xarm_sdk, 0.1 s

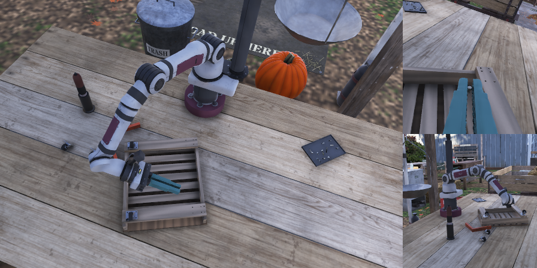R 452 55 104, -15 92 -37, 96 23 16, 6. Camera 806 200 986, -54 -13 -83, -33 94 7
arm.set_servo_cartesian([452.4, 55.3, 104.3, 156.1, -66.0, 125.3])
arm.set_gripper_position(64)

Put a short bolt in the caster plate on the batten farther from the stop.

arm.set_servo_cartesian([482.2, 12.6, 108.1, 158.9, -69.2, 111.4])
arm.set_gripper_position(0)
